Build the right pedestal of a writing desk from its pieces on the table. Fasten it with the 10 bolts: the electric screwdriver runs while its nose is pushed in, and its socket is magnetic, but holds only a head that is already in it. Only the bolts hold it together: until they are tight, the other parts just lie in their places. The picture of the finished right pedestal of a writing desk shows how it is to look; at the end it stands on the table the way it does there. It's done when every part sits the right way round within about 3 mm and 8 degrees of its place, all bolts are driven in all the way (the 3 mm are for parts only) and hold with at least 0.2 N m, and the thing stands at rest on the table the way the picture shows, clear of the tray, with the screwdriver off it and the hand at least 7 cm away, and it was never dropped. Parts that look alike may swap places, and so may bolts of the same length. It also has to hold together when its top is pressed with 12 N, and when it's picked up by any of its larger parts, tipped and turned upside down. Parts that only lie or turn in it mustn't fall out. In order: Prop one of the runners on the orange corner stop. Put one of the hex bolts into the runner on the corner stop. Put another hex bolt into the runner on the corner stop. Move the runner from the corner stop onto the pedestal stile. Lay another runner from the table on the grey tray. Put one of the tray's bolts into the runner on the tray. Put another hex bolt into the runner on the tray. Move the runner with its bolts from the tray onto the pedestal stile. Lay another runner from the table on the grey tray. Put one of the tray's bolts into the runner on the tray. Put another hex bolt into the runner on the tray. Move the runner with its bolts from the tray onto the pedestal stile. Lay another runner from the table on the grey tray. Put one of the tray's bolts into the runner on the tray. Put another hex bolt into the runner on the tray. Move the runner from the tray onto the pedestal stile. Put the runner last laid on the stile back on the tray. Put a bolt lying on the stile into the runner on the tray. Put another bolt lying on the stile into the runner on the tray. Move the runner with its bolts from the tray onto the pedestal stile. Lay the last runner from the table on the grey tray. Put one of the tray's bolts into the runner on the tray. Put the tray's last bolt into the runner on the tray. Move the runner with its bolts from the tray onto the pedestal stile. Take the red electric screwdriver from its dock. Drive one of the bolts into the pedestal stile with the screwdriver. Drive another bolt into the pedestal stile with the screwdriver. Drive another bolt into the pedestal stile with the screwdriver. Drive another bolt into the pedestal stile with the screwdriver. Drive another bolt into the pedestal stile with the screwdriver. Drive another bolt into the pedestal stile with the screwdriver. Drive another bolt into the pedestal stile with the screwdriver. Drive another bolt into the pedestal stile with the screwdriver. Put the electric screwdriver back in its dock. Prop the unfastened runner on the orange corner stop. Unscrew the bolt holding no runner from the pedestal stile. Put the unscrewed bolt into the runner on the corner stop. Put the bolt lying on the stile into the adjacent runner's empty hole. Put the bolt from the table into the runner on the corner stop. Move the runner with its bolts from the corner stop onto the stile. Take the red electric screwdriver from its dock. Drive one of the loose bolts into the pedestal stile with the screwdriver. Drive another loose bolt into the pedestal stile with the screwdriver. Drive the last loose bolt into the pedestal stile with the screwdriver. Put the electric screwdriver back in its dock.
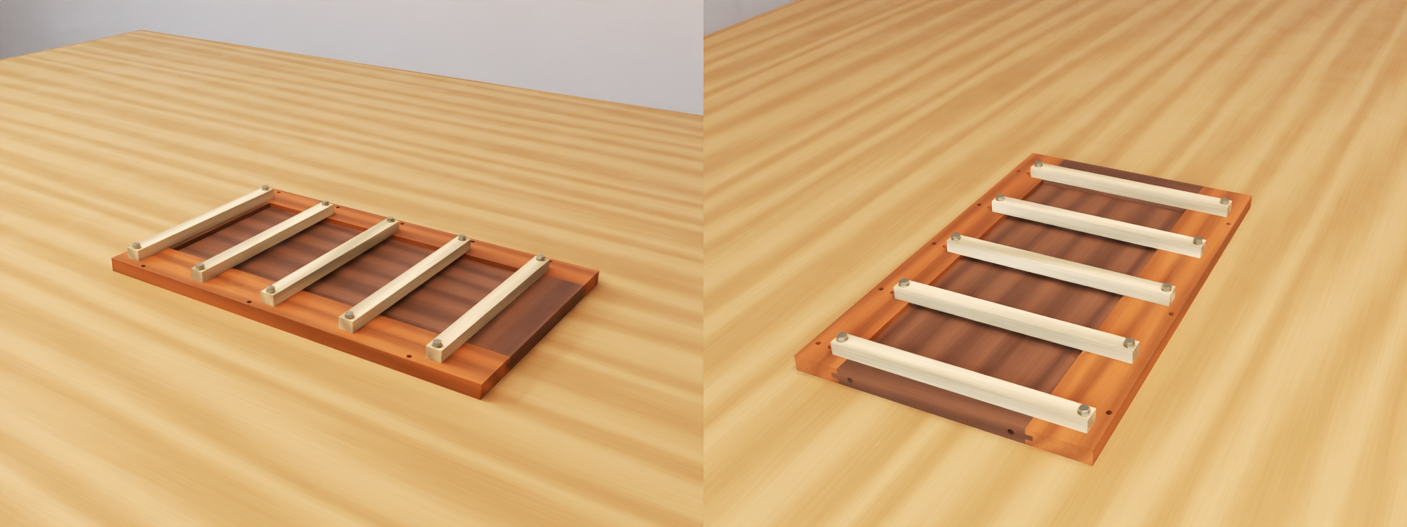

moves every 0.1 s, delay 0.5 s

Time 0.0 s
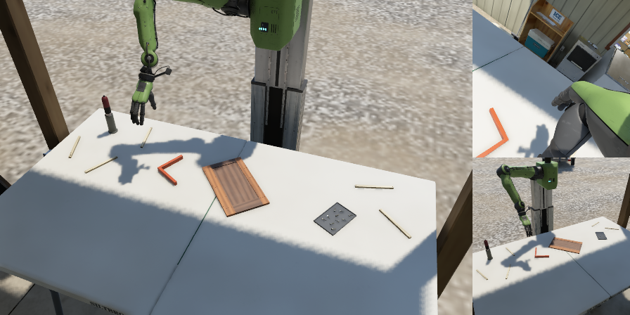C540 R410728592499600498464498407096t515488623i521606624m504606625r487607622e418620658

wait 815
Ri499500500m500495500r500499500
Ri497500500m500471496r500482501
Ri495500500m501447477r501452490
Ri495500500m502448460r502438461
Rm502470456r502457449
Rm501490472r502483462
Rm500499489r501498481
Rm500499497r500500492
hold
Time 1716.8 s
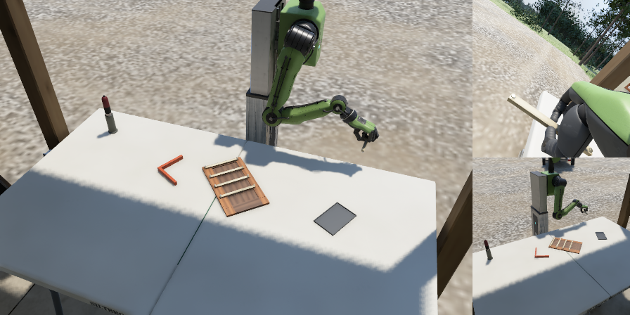C540 R644767592524596488585473455000t519535607i519557608m506545565r490542557e543749622

B485500493
B486500494
R501500500t500504498 B486500494
B486500494
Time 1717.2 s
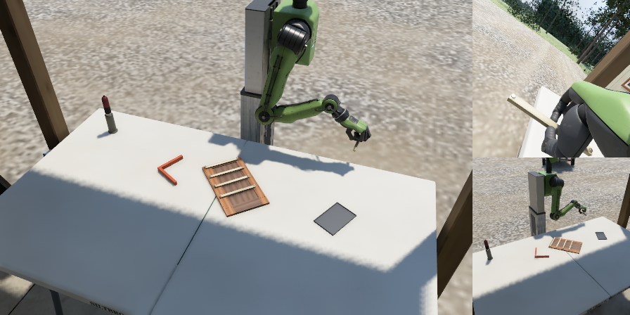C540 R636767593524596488584473453000t519535607i519557608m506545565r490542557e535749625

B487500494
R500500501 B487500495
B487500495
B488500495
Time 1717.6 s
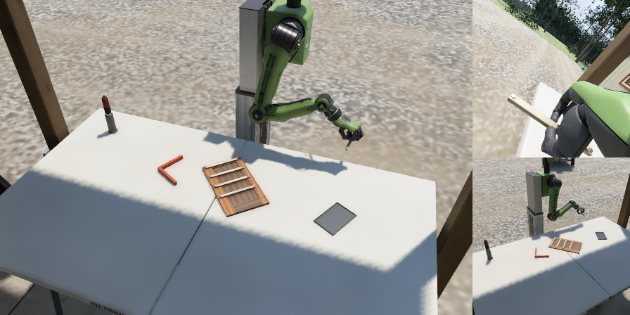C540 R629767594523596487583473452000t518536607i519557608m506545565r490542557e529749628

B489500494
B489500495
B489500495
R501500501 B489500496
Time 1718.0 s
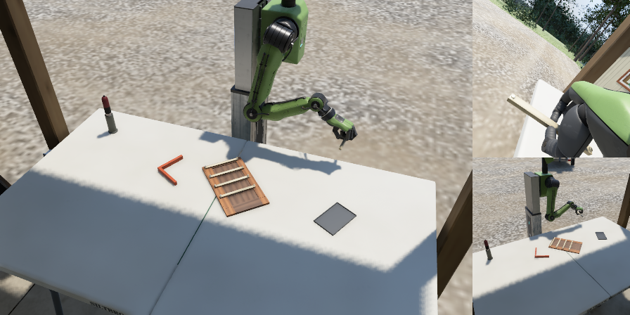C540 R623767595523596487583473451000t518536606i519557608m506545565r490542557e524749630

B490500496
B491500496
B491500496
B491500496
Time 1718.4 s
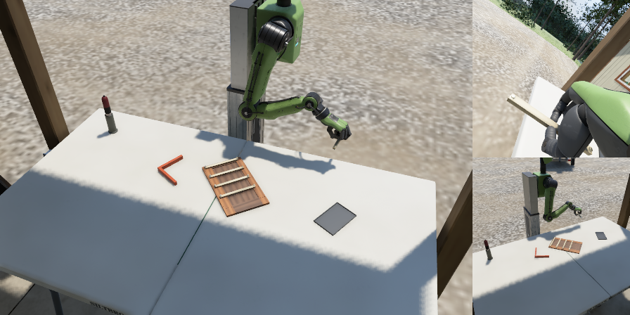C540 R616767596523596487582473449000t518536606i519557608m506545565r490542557e517749634

R500499501500500500500 B492500496
B493500497
R501500500 B493500497
B493500497
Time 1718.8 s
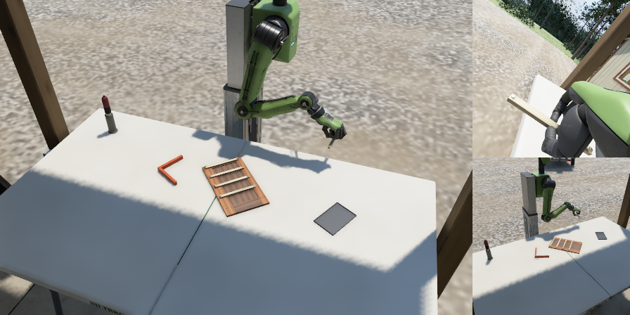C540 R612767597523596487581474448000t518536606i519557608m506545565r490542557e513749636

B494500497
R500500501 B495500498
R501500501 B495500498
B495500498
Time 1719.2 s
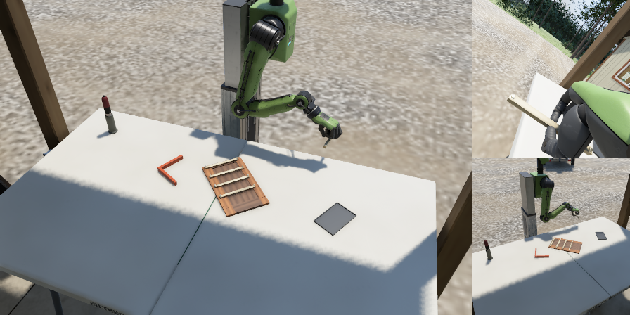C540 R608767598523596486581474447000t518536606i519557608m506545565r490542557e510749638

B496500499
B497500499
R501500500 B497500499
hold
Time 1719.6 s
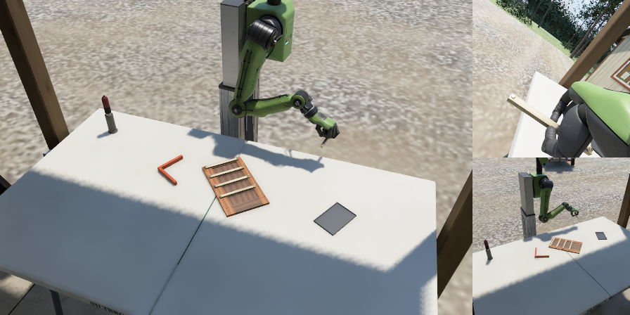C540 R605767598523596486580474447000t518536606i519557608m506545565r490542557e507749640

B498500499
R500500501
hold
hold
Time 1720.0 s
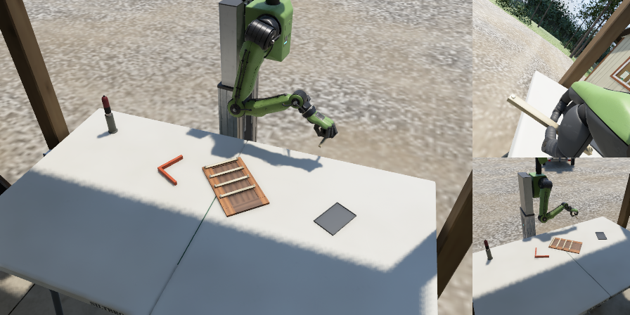C540 R603767599523596486580474446000t518536606i519557608m506545565r490542557e506749640

R501500500
hold
hold
hold
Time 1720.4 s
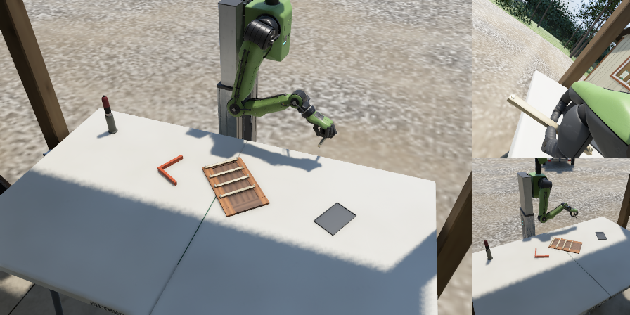C540 R602767599523596486580474446000t518536606i519557608m506545565r490542557e505749641

hold
hold
hold
hold
hold
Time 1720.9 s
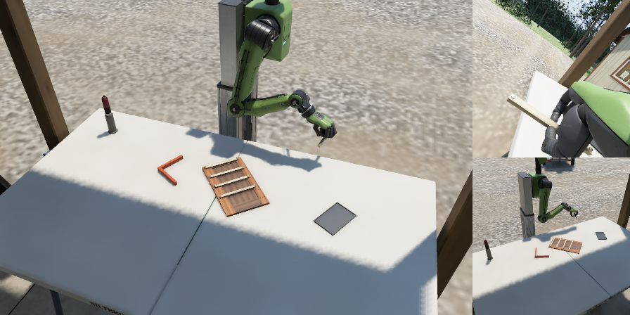C540 R603767599523596486580474446000t518536606i519557608m506545565r490542557e506749641

R500500500500500500500
R500497500
R500490500e500490500
R500482500e500480500
R500476500e499474501
R500473500e499472500
R500471500e500469500
R500472500e499467501
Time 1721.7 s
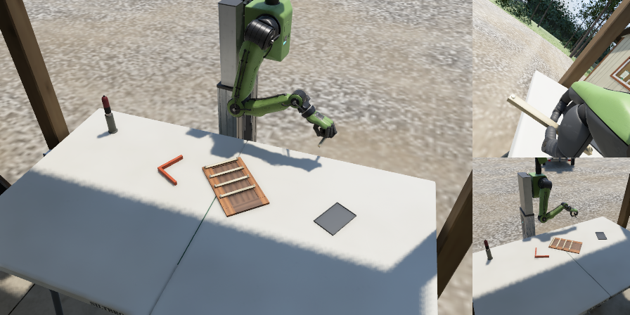C540 R603766599523596486580474446000t518536606i519557608m506545565r490542557e506749641

R500476500e499468502
R501482500e498472502
R501490500e498480503
hold
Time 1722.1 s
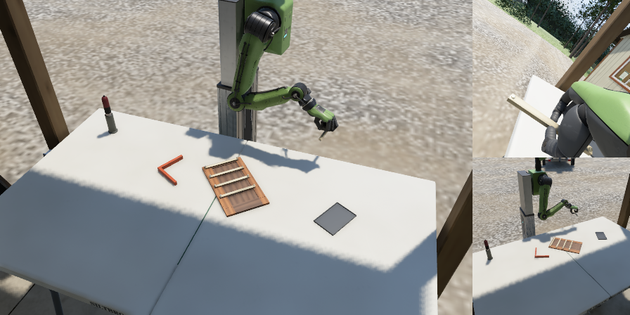C540 R603755599523596486580473446000t518536606i519557608m506545565r490542557e506737640

hold
hold
hold
hold
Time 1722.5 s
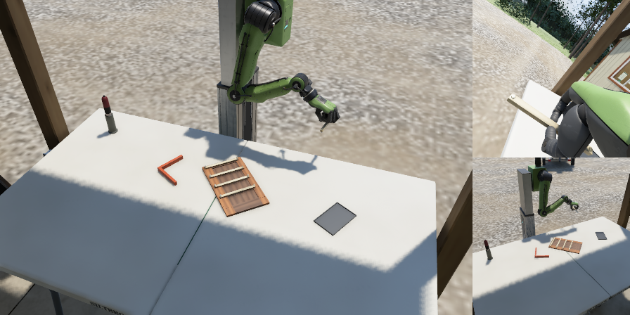C540 R603745599523596486580473446000t518536606i519557608m506545565r490542557e506728641

hold
hold
hold
hold
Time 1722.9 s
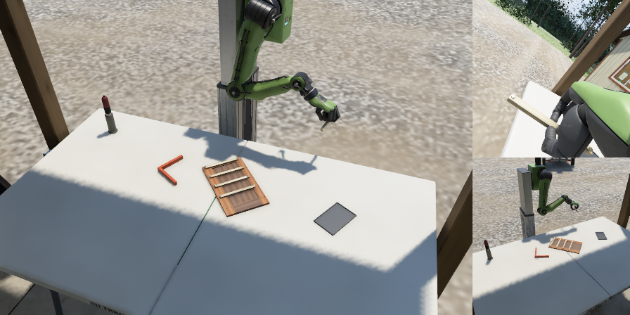C540 R603745599523596486580474446000t518536606i519557608m506545565r490542557e506727641

hold
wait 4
R500499500
R500495500499500499500
R500493498
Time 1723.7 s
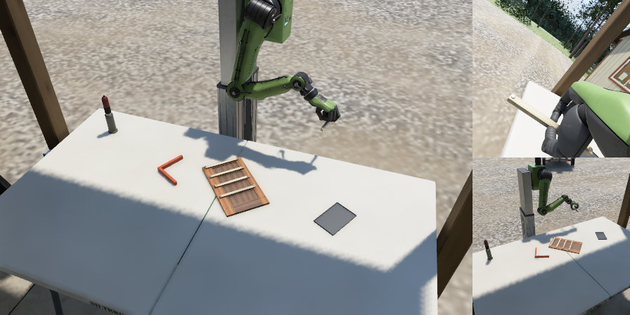C540 R603745599523596486580474446000t518536606i519557608m506545565r490542557e506727641

R497495495498500498500
R495500491498501498500
R491509488500502500500
R489517486500503502500
R486521486501503502500
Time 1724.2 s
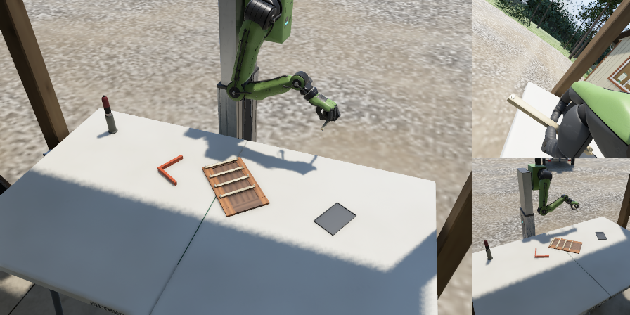C540 R603743599523596485580472447000t518536606i519557608m506545565r490542557e505727640

R484521486501503502500
R483521485501503503500
R482521484501503503500
R481520485501503503500
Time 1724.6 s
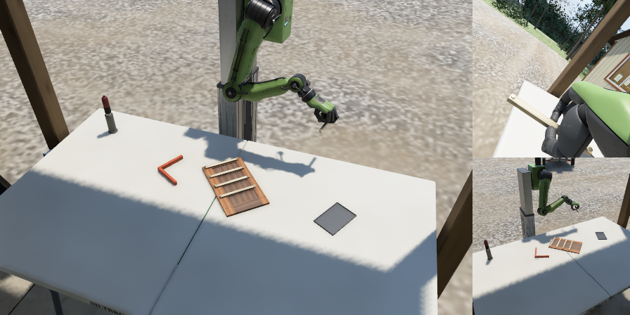C540 R599747594523596484579472445000t518536606i519557608m506545565r490542557e500725634

R481519486501502503500
R481519485500502503500
R482519484501503502500
R481518484501503502500
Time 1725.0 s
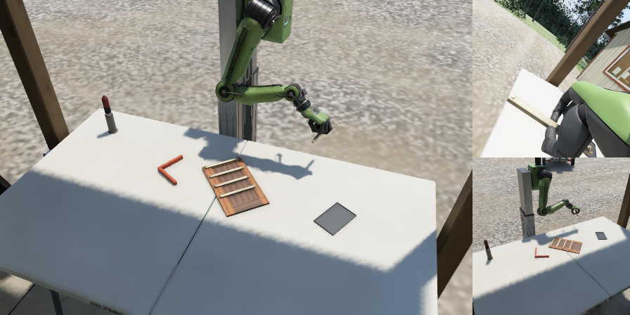C540 R592756588519597484577475441000t518536606i519557608m506545565r490542557e492720628

R480517484500503503500
R479516483500503503500
R478515483501503502500
R478513483500503502500
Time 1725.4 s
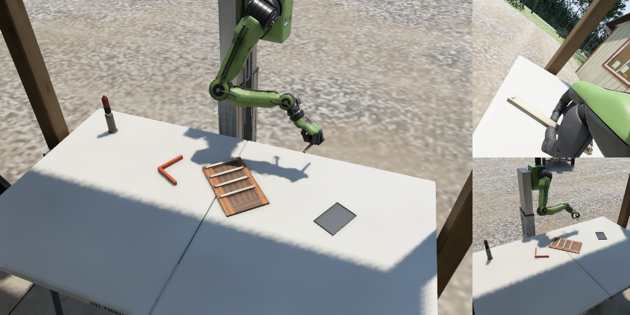C540 R583765581515598485576479438000t518536606i519557608m506545565r490542557e486716622

R478513483500503502500
R478513483500503502500
R477512483500503502500
R477510482500503502500
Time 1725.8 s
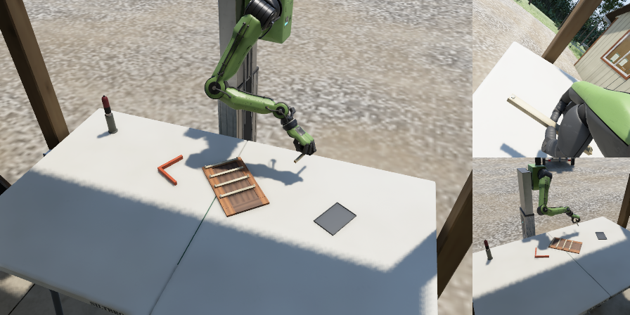C540 R574772574510598486574483435000t518536606i519557608m506545565r490542557e481710616

R477508482500503502500
R476508481500503502500
R476507480500503502500
R476505481500503502500
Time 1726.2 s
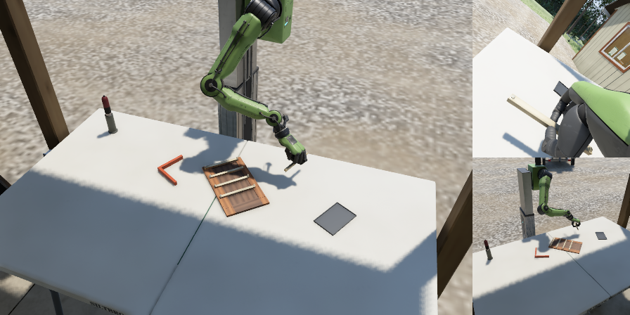C540 R564778567507599486571486431000t518536606i519557608m506545565r490542557e477704611

R477504481500503502500
R477504481500503502500
R477504480500503502500
R477503479499503502500
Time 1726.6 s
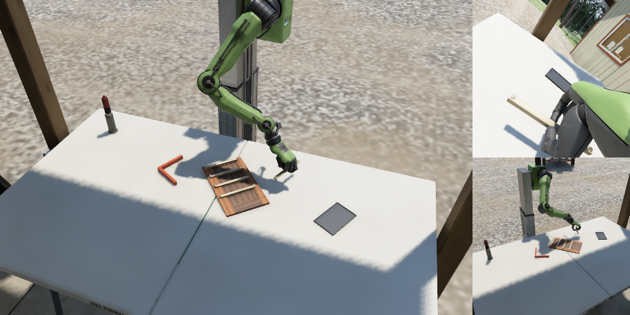C540 R553782558503599487569488428000t518536606i519557608m506545565r490542557e475698605

R477502480499503502500
R477501480500503501500
R477499480500503501500
R478497480499503501500
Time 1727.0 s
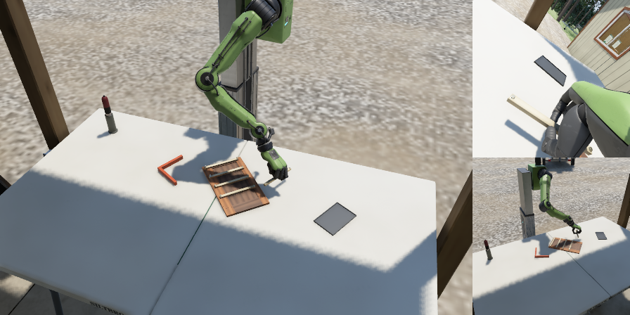C540 R542784550500599487566490425000t518536606i519557608m506545565r490542557e473693600

R478497479499504502500
R478496479499504501500
R479495479500504500500
R478495479500505500500
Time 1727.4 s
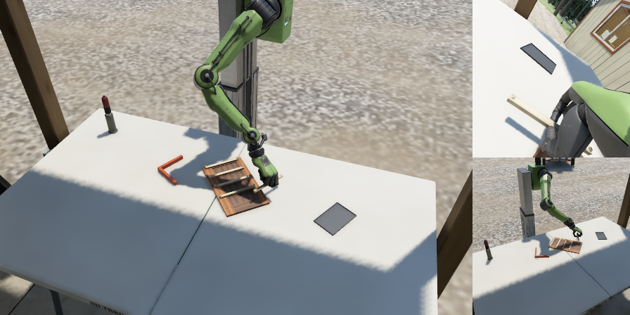C540 R532784541497599487563492423000t518536606i519557608m506545565r490542557e473687596

R476496479499506500500
R476499481499508500500
R478503485499509499500
R484509493500509497500
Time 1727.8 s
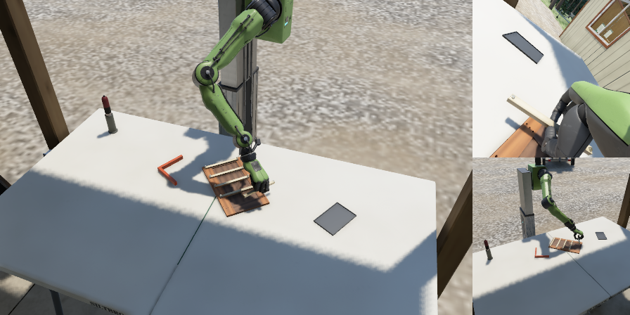C540 R522782531495599487558492419000t518536606i519557608m506545565r490542557e473682592

R489514500500510497500
R494515505501509497500
R498514507501507497500
R500513507501505498500
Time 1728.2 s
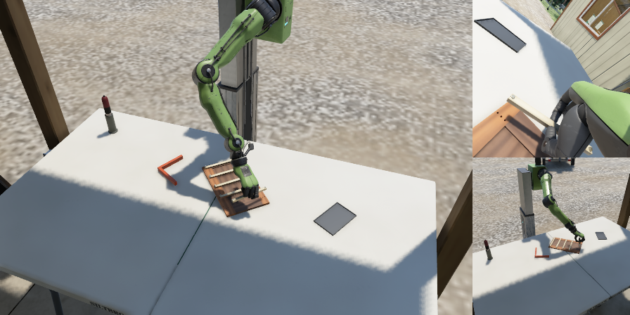C540 R512782523495599487549491413000t518536606i519557608m506545565r490542557e474681590

R500510506501504499500
R500505503
hold
hold
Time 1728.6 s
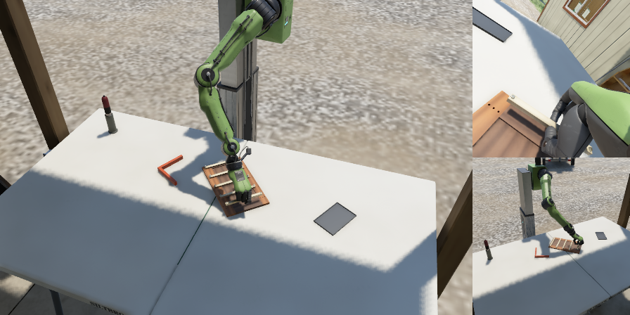C540 R509788525498599489537491407000t518536606i519557608m506545565r490542557e474688595

hold
hold
hold
hold
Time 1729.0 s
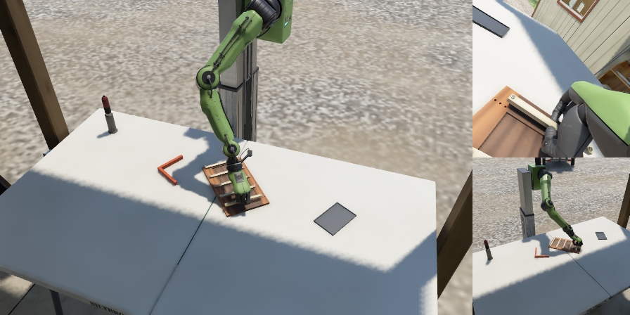C540 R509791526499599490533491406000t518536606i519557608m506545565r490542557e475691597

hold
hold
hold
hold
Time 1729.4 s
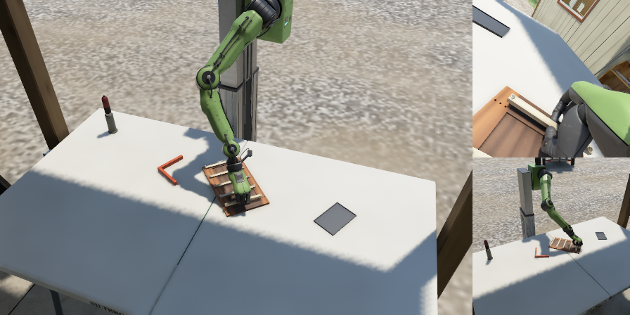C540 R509791526499599490533491406000t518536606i519557608m506545565r490542557e475691597

hold
hold
hold
hold
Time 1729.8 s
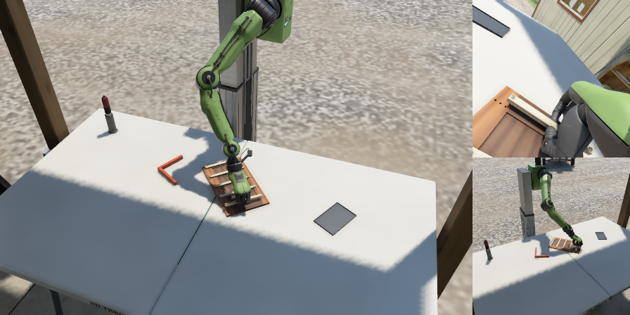C540 R509791526499599490533491406000t518536606i519557608m506545565r490542557e475691597

hold
hold
hold
hold
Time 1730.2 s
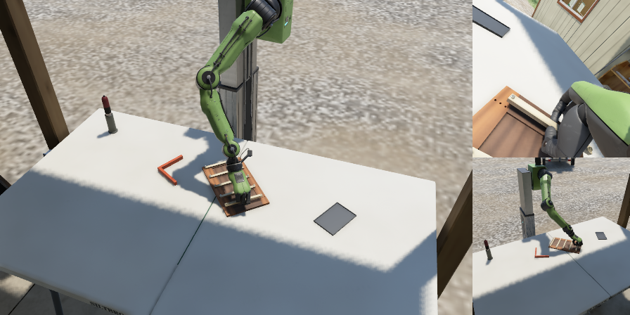C540 R509791526499599490533491406000t518536606i519557608m506545565r490542557e475691597

hold
hold
R500501500500499499500
R500503501
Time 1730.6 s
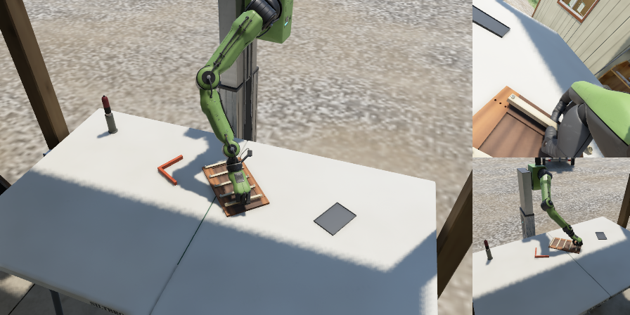C540 R509791526499599490533491406000t518536606i519557608m506545565r490542557e475691597

R500504502500499498500
R501504501500499498500
R500505501
R500505501
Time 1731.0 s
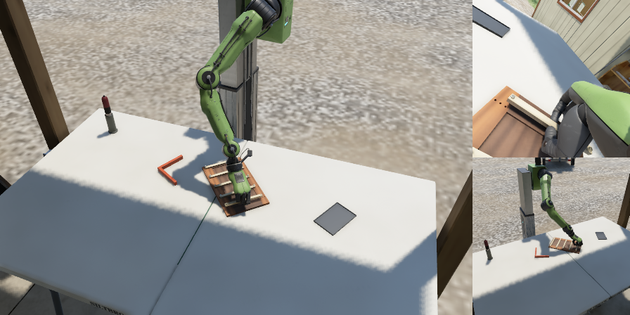C540 R509791526499600490534491406000t518536606i519557608m506545565r490542557e475691597

R500504500
hold
hold
hold
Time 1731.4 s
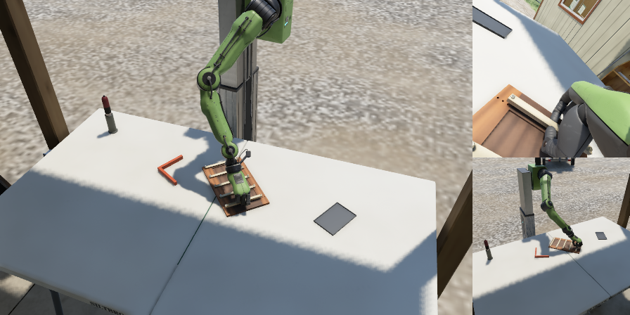C540 R509793527502600490535490407000t518536606i519557608m506545565r490542557e476693598

hold
Ri500497499
hold
hold
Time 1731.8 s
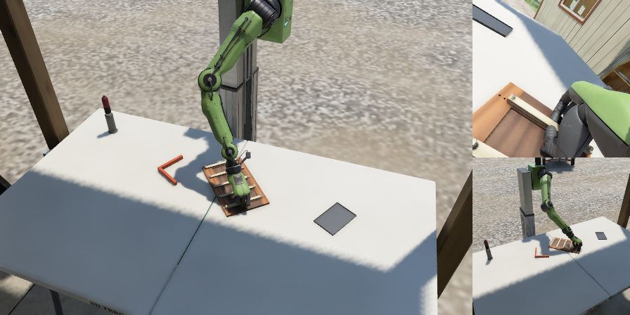C540 R509794527502599490535490407000t518537606i519555607m506545565r490542557e477694598

Rt499503499
hold
Rt500503499
Ri500497499
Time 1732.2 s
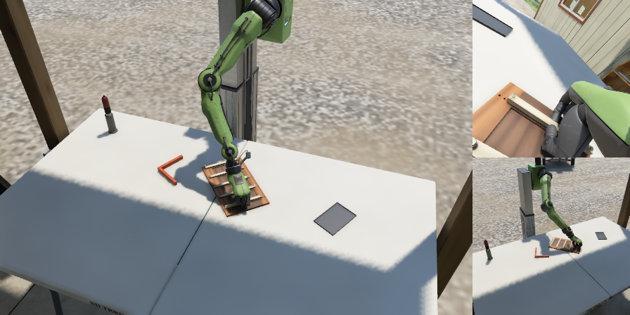C540 R509794527502599490535490407000t518538605i519554607m506545565r490542557e477694598

hold
hold
hold
Rt500503499
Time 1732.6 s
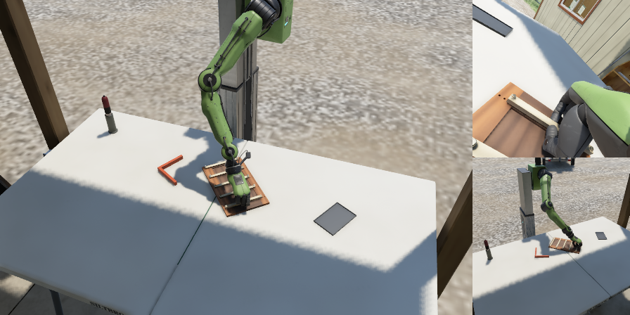C540 R509794527502599490535490407000t517538605i519554607m506545565r490542557e477694598

hold
hold
hold
hold
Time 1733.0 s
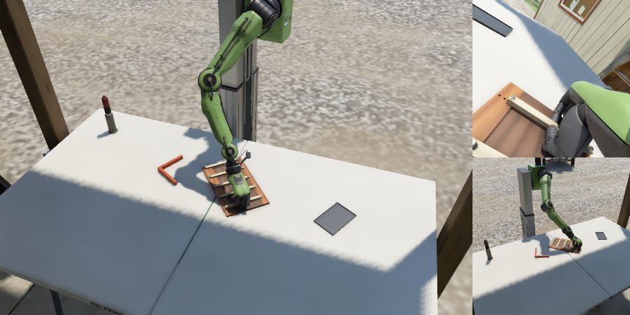C540 R509794527502599490535490407000t518538606i519554607m506545565r490542557e477694598

hold
R500501500500500499500
R500502501
R500501501500500499500
